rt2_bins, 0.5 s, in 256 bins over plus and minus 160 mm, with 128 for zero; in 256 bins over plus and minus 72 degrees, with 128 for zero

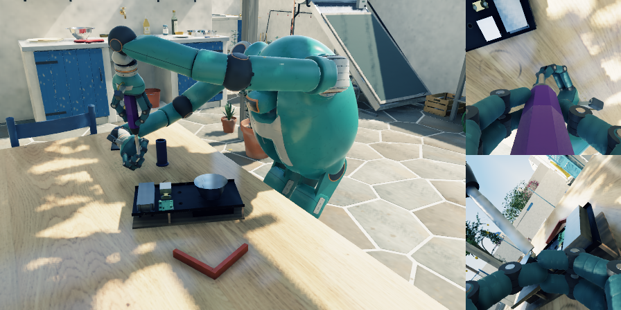R 576 -48 108, 0 100 1, 62 1 -79, 0, tips 0 -5 129, 12 4 130, -12 4 130. L 599 -13 255, -10 -25 -96, 76 -64 9, 22, tips 0 20 145, 12 -19 146, -12 -19 146. Base. Camera 892 1031 590, -48 -78 -39, -86 52 1

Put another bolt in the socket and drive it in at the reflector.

0 128 128 128 128 128 128 255 128 128 128 128 128 128 128 128 128 128 127 126 128 128 128 240 128 128 128 128 128 128 128 128 128 128 128 128
